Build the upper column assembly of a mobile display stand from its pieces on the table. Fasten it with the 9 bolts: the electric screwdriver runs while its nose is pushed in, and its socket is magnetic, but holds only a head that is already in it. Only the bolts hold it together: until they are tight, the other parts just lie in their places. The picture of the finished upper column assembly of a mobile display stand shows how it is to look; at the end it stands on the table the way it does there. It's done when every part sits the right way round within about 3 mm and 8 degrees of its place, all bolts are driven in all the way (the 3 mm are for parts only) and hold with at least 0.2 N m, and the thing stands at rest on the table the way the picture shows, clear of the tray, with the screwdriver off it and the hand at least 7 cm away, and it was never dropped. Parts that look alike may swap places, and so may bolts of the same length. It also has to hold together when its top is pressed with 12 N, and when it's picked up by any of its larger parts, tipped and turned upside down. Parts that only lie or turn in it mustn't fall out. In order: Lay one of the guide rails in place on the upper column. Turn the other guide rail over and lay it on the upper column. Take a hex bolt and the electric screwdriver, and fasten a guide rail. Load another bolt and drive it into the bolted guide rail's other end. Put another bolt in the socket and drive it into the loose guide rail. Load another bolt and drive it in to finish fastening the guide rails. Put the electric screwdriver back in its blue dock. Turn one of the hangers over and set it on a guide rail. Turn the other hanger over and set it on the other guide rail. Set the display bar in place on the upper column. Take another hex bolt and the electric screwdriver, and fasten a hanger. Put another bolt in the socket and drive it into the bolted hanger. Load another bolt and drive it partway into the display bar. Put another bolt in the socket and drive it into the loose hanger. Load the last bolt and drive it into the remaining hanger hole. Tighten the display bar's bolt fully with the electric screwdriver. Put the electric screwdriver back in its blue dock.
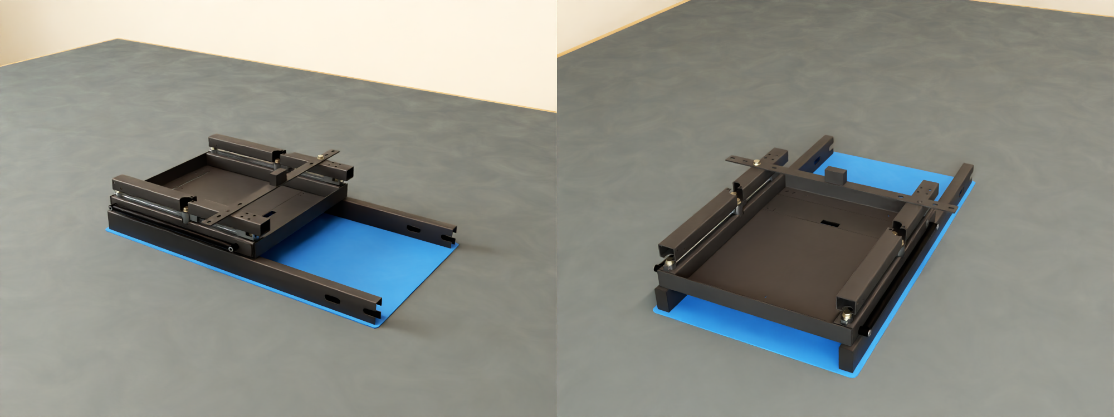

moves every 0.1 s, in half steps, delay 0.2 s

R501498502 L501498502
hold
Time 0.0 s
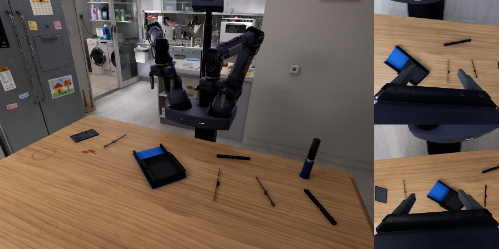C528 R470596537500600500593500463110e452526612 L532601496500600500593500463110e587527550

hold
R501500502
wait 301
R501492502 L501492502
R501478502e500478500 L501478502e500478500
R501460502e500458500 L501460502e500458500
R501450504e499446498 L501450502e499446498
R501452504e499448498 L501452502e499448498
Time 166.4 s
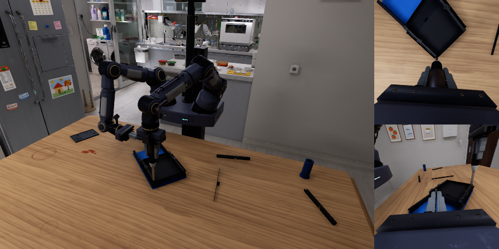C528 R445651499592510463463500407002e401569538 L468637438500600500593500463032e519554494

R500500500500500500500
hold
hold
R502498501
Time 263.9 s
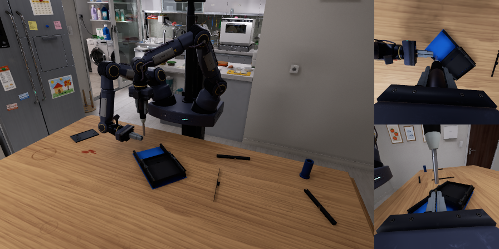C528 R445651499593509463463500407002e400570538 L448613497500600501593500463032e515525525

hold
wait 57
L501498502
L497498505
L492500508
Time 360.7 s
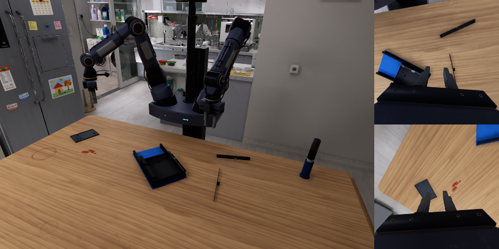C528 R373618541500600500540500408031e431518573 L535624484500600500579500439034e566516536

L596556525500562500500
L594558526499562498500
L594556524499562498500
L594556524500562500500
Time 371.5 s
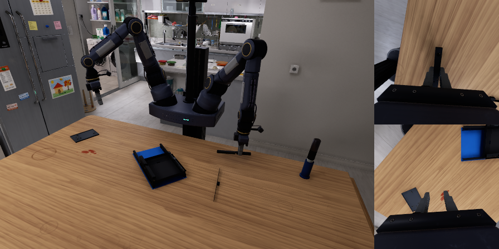C528 R387619534525596488549477416035e425518576 L578668497499600500490500401014e580532516

R607504445460472447500e463528465 L421448505525470530500
R607504445456476448500 L400456505531464537500
R604504448455480450500 L391458503532460541500
R604502450451482449500 L385456505535458542500
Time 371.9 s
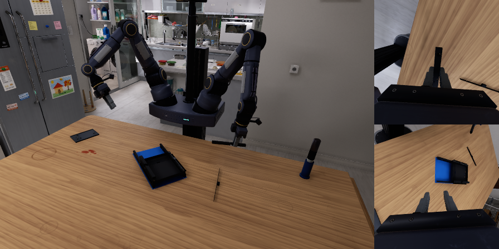C528 R406620524557578475549443435035e420522573 L568657498486598511502511401014e581527524

R597500452449486452500 L388456502535460542500
R598500450449488452500e457564441 L387456503537460542500
R598498450452488455500 L386454501540462541500
R593498455458490460500 L387452503546468537500e497528459
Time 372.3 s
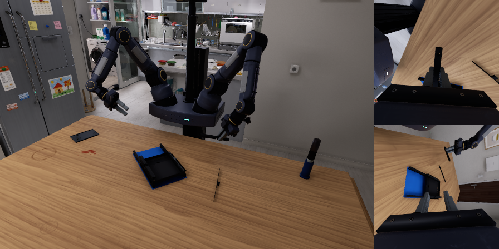C528 R427620513583543464530411465035e411531565 L545648498455586524523538410014e583529522

R585498462466494468500 L388450502549472534500
R574500469478496481500 L390450501553476533500
R564498476489498491500 L390450500557480534500
R546498485495500497500 L390452501557482534500
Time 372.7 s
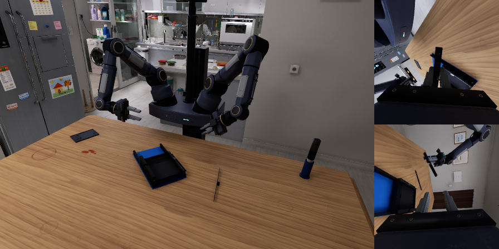C528 R446620503593506463505400495035e405544553 L522638498428561534528569433014e582534515

R529498492 L395454502557482532500
L395454502555482533500
R504500501 L399458501549484528500
Re505502495 L401468509539488520500
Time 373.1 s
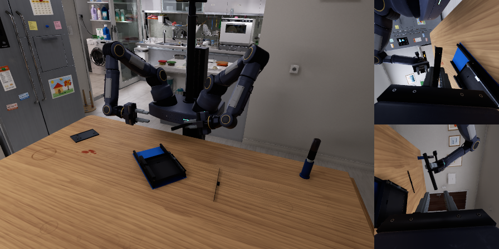C528 R456620499593500463500400501035e406547549 L499627498413527541515594470014e581545503

L409478517525492514500
L420490524512496507500
L433498527505498503500
L452502522
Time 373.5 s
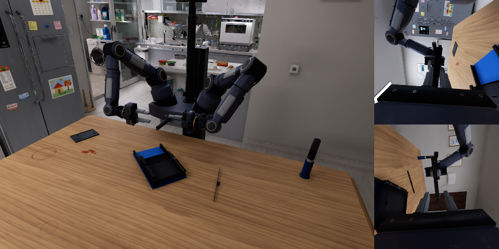C528 R457620499593500463500400501035e407547548 L477620500407500537500600499014e575557492

L469502517
L486502508
L495500505
hold
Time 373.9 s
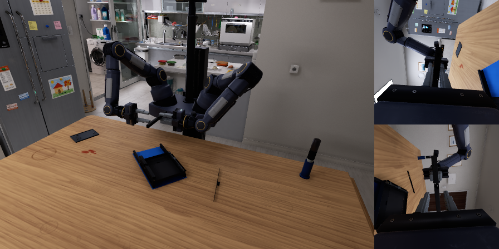C528 R457620499593500463500400501035e407547548 L469620503407499537500600500014e572560490

hold
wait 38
R504500499
R508500492
R514500484502502499500
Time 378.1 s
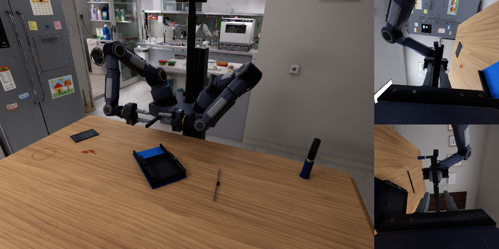C528 R457620499593500463500400501035e407547548 L468620504407500537500600500014e572560490

R519500480
R523500479 L501498502
R525500478500502500500
R523500485
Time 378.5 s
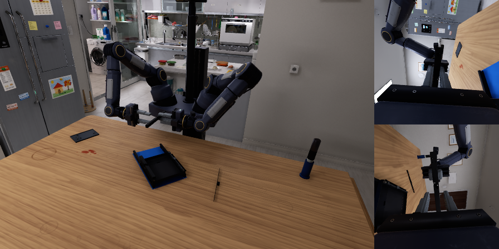C528 R460620495593500462500400500035e409548546 L468620504407500537500600500014e572560490

R520500490
R513500496
R508498500
hold
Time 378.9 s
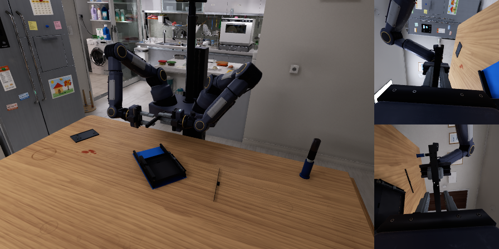C528 R464620492592500462500400500035e410548545 L468620504407500537500600500014e572560490

hold
R501498502500500500465
hold
hold
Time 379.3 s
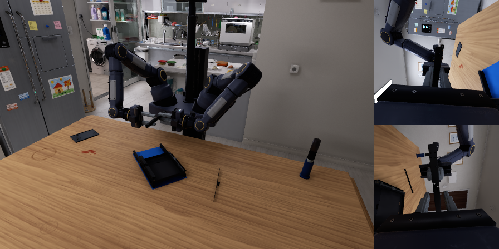C528 R465620491592500462500400500035e410548545 L468620504407500537500600500014e572560490

hold
hold
hold
hold
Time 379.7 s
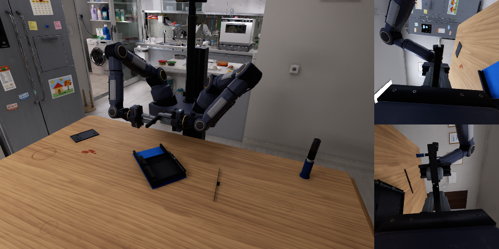C528 R465620491592500462500400500014e410548545 L468620504407500537500600500014e572560490

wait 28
L501498502500500500521
hold
hold
hold
hold
hold
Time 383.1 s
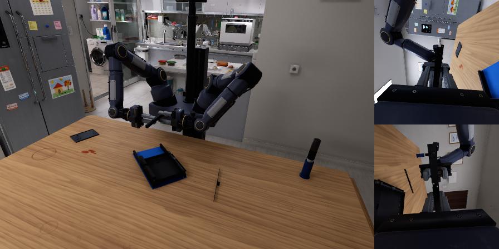C528 R465620491592500462500400500014e410548545 L468620504407500537500600501035e572560490

L506500500
L515498496
L534498488498500499500
L553496481497500497500
R506504500500498506500 L572498474495500489500
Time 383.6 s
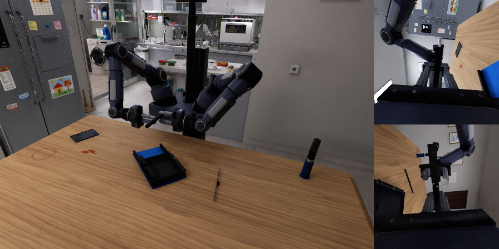C528 R465620491592500462500400500014e410548545 L469620503407500537500600501035e573559490

R515512496499496517500 L583498469492500477500
R530524489495492535500 L592498466486500464500
R543538484493490556500e567456494 L598500464483500453500
R554548479491486571500 L601500461478500444500
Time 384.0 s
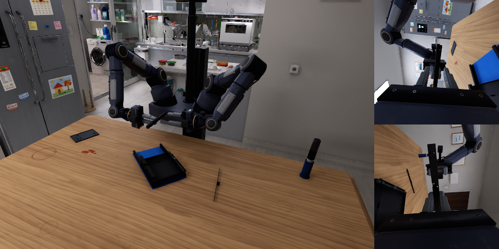C528 R467622491593505463505400500014e412547544 L483620498407509537509600497035e578550497

R556552476491484579500 L602498457477502440500
R555554474492482583500 L606496454475502439500
R553554475496478582500 L607494453475500439500
R551552475499472579500e659484489 L610494455477500440500
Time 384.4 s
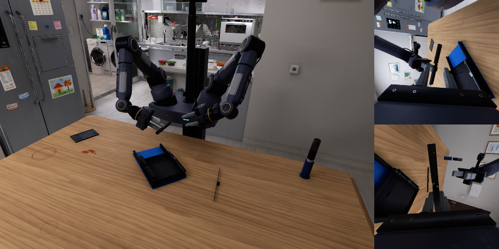C528 R477631486585544470548413508014e428537543 L504620489418547533544588483035e577532514

R549550474505466578500 L612496454477500440500
R547548474508462575500 L611496452477500440500
R545548477510460574500 L613494450475500439500
R538550479511464568500 L609494453477502440500
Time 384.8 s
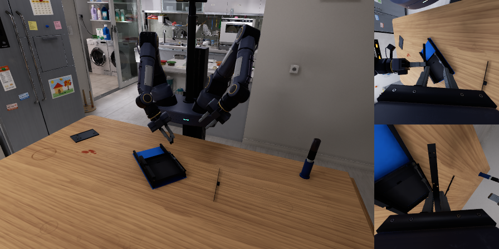C528 R488642481552584484585452523014e459534541 L527619480445581522575559471035e574523527

R531552483509472556500e628588496 L602492457478502444500
R518554491506480538500 L583490464480500452500
R510554497503490520500 L558492476484500465500
R500546500500496508500 L532496489492502479500
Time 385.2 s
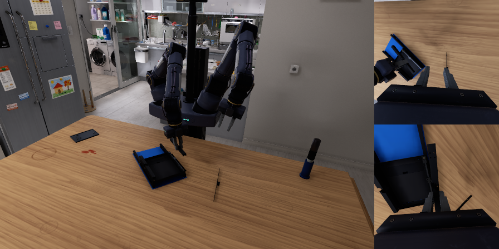C528 R496653476510600498589492544014e491548540 L550618470483598507591519464035e572520532

R499534502 L512498497497502490500
R499520504
hold
hold
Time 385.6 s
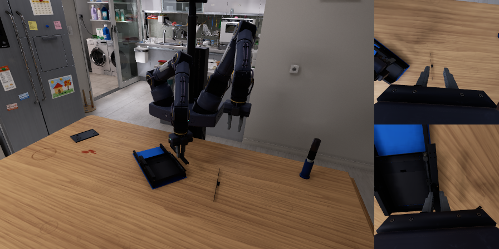C528 R497663475500600500588500548014e497557538 L558617466500600500593500463035e571519533

hold
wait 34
R498498501
R496500499
R489502499
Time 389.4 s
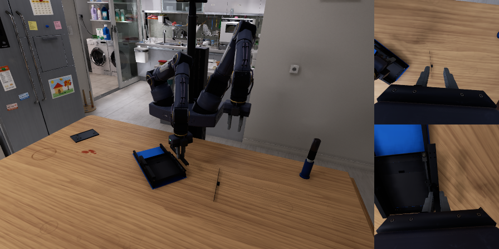C528 R498664475500600500588500548014e497557537 L558617466500600500593500463035e571519533

R482502497
R478504496498500501500
R480506495
R484508496
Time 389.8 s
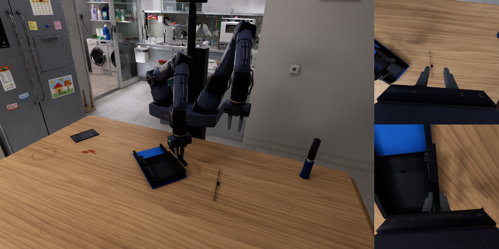C528 R495665474500600500588500548014e495558536 L558617466500600500593500463035e571519533

R493506498
R498504501
hold
R499500502
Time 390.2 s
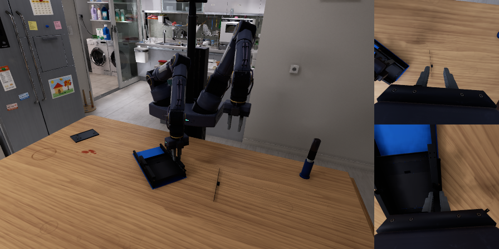C528 R493666473500600499588500548014e494559535 L558617466500600500593500463035e571519533

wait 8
R501500502
hold
R501502502
R501502502
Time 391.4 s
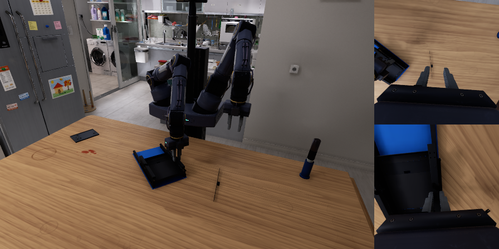C528 R493667473500600499588501548014e494559535 L558617466500600500593500463035e571519533

R501504502
hold
R499498502500500500500
hold
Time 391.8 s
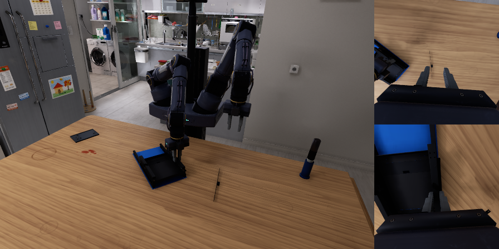C528 R493667473500600499588501548014e494560535 L558617466500600500593500463035e571519533

hold
hold
hold
hold
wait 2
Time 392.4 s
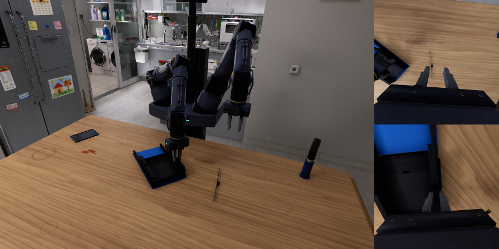C528 R493667473500600500588501548014e494560535 L558617466500600500593500463035e571519533

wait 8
R499498502498500499500
hold
hold
R499500502500500500500
hold
hold
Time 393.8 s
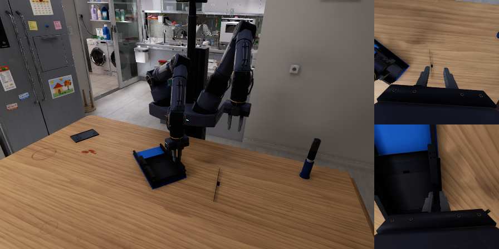C528 R493667473500600499588501548014e494559535 L558617466500600500593500463035e571519533

hold
hold
R499498502
hold
hold
hold
hold
R499498502500500500517
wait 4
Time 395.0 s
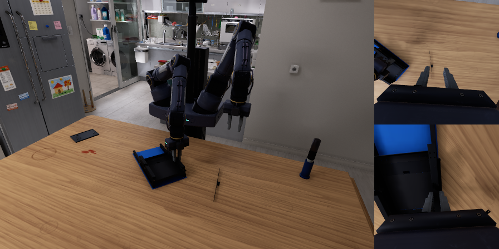C528 R493667473500600499588501548014e494560535 L558617466500600500593500463035e571519533

hold
hold
hold
hold
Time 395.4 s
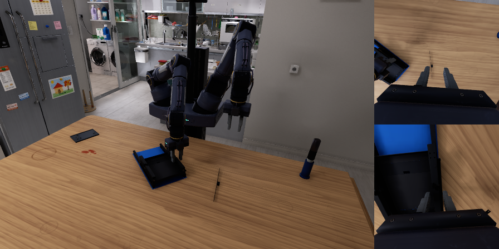C528 R493667473500600499588501548031e494559535 L558617466500600500593500463035e571519533

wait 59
R499496502 L498500501500500500486
R499488502 L494510493
R499474504 L487522483500498500500
R499454502 L479542469500494500500
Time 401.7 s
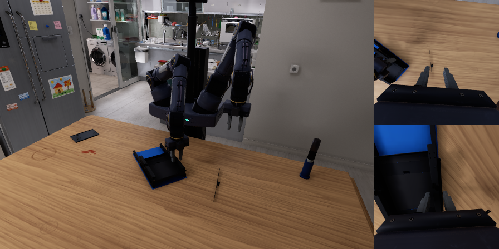C528 R493666473500600499588501548031e494559535 L558618465500600501593500463031e571520532

R493438504 L470556459500494500500
R478434512 L463566448500492500500
R461438525500502500500 L457568441498492501500
R441446541 L456570440498492501500
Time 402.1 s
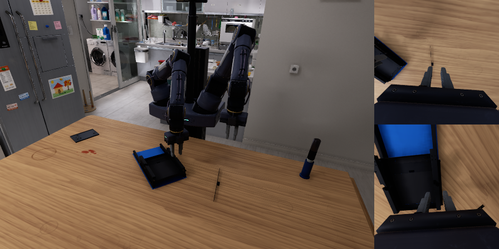C528 R491656474500600499588501548031e492551538 L552629457500600501594500467021e567525519

R427452551500502500500e470440533 L459572443498492499500
R417458558500504500500 L461574442498492499500
R412460558 L464572444498494501500
R412460558502502499500e457450533 L471570454498494501500
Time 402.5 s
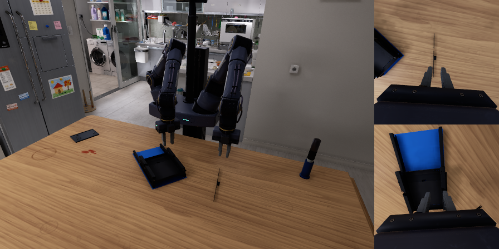C528 R477646483500600499588501547031e486539545 L544645444501600501596500472021e560536503

R415458559502502499500 L479566470
R412456564502504499500 L488564487
R411460562501504502500 L495554495
R411462560501504502500 L498540501
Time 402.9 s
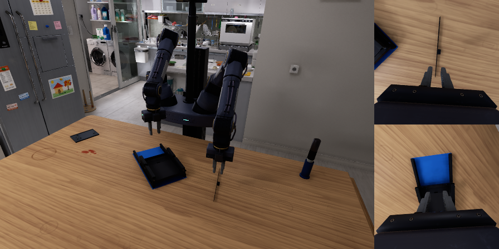C528 R459637495501600499589500545031e476528553 L539659437500600501597500475021e555548493

R409462561e452466538 L501528502
R409460561502504499500 L501512502
R409460561
R411458560500504500500
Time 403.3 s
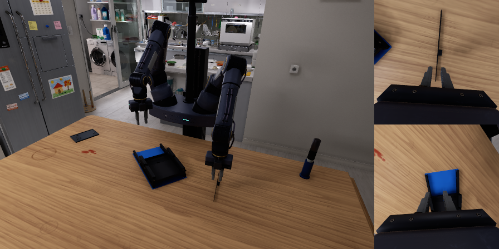C528 R441630507501600499590500543031e465520562 L539666436500600500597500475021e555552490

R413460561e459478547
R419462560501502502500
R428466553502502501500
R443474541
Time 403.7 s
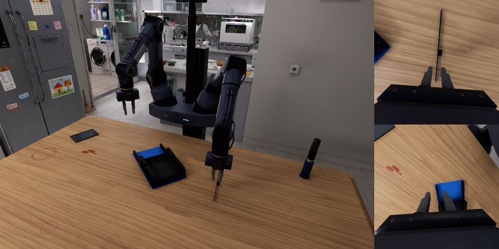C528 R425623518501600499591500541031e457516570 L539666436500600500597500475021e555552490

R459484526 L499498502500498500500
R480492512501502502500
hold
hold
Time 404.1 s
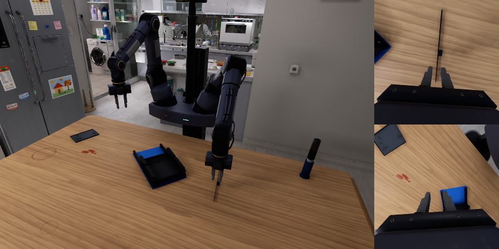C528 R414618525501600500592500540031e450513577 L539666437500600500597500476021e555552490

hold
hold
hold
hold
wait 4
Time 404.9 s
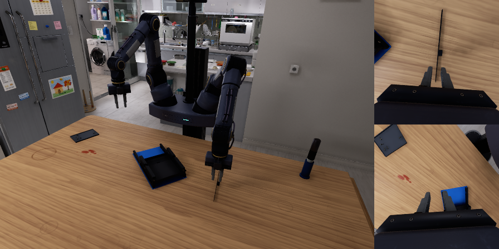C528 R414618525500600500592500540031e451513577 L539666437500600500597500476021e555552490

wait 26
L500502500
L499508498
L500518494
L499530490
L499538488
L497540490
